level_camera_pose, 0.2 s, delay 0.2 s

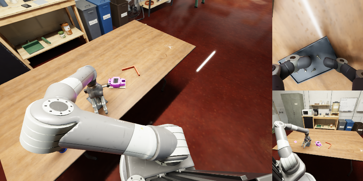R -271 731 420, 0 100 0, 30 0 -95, 24, tips 0 -25 158, 30 125 157, 0 22 160, -30 124 157. Base. Camera 763, 0 82 57, 100 0 0
R432683355500600500530500405024t500500500i500500500m500500500r500500500 B500500500

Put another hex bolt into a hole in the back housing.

R432684355492600495531498405014t500505500m500495500r500499501
